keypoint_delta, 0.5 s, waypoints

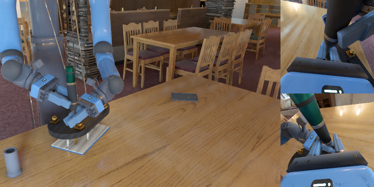R -227 361 792, 90 38 -20, -26 11 -96, 39. L -231 436 778, -63 39 -67, -72 3 70, 14. Base. Camera 573, 1 38 92, 100 -3 0

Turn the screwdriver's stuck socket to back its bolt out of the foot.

R497501494499500496501501505 L487501511537499464521499488 B500500500
